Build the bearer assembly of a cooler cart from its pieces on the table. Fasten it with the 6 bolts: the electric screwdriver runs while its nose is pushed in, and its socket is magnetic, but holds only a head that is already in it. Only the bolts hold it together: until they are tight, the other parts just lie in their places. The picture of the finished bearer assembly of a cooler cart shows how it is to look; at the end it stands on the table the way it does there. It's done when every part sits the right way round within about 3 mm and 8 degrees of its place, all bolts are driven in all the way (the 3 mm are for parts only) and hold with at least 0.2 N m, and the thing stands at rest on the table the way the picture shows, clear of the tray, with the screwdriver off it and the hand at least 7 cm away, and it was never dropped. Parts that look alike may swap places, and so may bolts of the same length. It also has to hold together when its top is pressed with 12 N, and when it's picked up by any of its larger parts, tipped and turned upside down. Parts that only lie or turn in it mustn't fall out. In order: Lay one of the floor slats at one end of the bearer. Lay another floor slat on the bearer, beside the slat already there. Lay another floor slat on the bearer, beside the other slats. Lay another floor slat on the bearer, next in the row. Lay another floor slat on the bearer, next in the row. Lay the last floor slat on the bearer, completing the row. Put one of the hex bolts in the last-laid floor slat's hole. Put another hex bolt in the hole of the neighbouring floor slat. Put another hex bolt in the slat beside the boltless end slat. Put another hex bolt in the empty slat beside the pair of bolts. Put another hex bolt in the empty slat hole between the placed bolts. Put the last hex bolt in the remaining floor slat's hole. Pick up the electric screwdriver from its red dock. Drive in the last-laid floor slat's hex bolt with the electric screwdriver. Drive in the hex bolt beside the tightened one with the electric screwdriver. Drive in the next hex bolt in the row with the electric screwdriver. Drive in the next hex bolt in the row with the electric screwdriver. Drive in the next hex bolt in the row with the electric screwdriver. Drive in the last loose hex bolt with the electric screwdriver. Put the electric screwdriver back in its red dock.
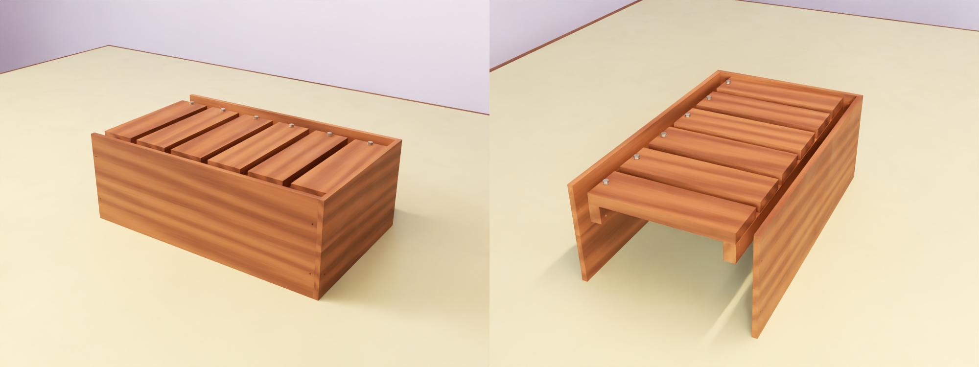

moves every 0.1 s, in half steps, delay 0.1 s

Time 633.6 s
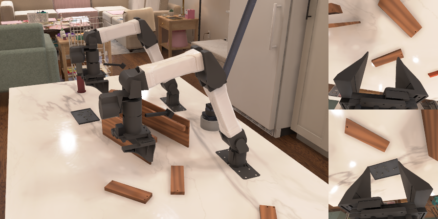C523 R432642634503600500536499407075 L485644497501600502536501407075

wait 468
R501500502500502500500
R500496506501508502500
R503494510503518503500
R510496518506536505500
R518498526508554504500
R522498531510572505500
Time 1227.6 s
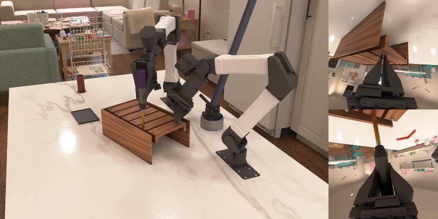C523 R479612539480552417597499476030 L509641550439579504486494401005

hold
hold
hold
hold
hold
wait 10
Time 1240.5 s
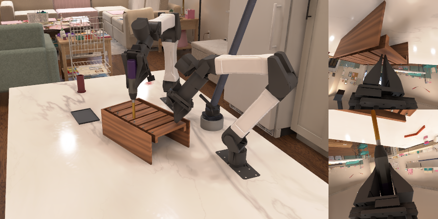C523 R469606549472552419594498466030 L509641550439579504486494401005

R493436485475502508500
R495442489
R495456491481502506500
R496466495485502505500
R495470497489502504500
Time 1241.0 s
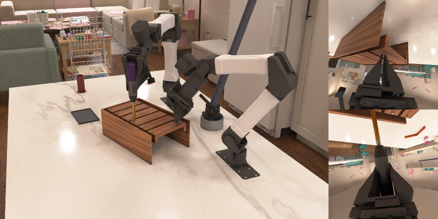C523 R469608549472552419594498466030 L509641550439579504486494401005

R496474499
hold
R499474498
hold
hold
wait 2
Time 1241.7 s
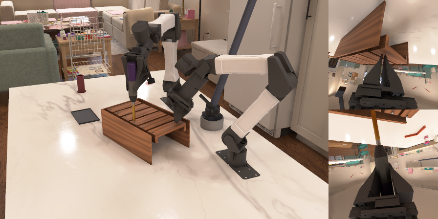C523 R469608549472551419594498466030 L509641550439579504486494401005

hold
hold
hold
hold
hold
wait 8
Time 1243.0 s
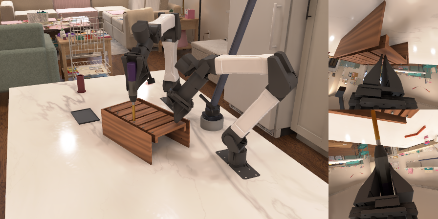C523 R469608549472551419594498466030 L509641550439579504486494401005

hold
hold
hold
hold
hold
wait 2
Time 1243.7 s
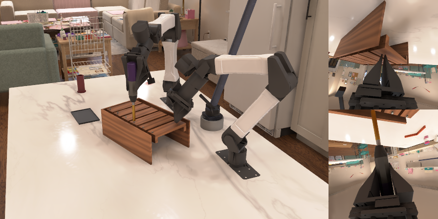C523 R469608549472551419594498466030 L509641550439579504486494401005

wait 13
R500480500494500502500
R509518508506498498500
R516560518521496494500
R518592532532496490500
R522616544542496487500
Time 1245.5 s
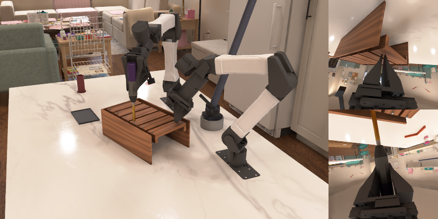C523 R470609549473552419594498467030 L509641550439579504486494401005

R522620545
R520616546541498485500
R521618548543498485500
hold
hold
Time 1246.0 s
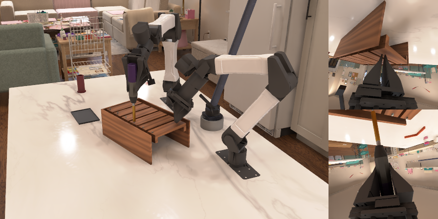C523 R470610549473552419595499467030 L509641550439579504486494401005

hold
hold
hold
hold
hold
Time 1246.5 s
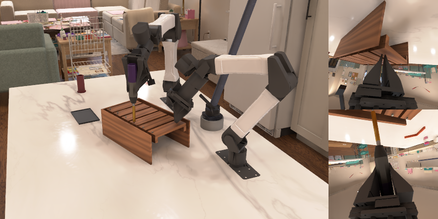C523 R470610549473552419595499467030 L509641550439579504486494401005

R523614547
hold
hold
hold
R523614547
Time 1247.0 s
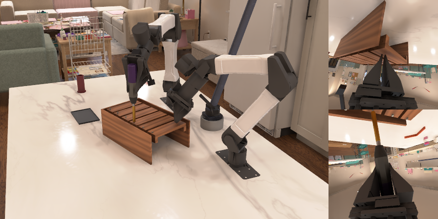C523 R470610549473552419595499467030 L509641550439579504486494401005

hold
hold
hold
hold
R523614547
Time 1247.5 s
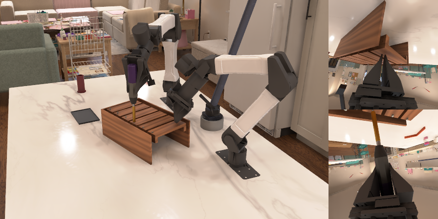C523 R470610549473552419595499467030 L509641550439579504486494401005

hold
hold
hold
R521614548
hold
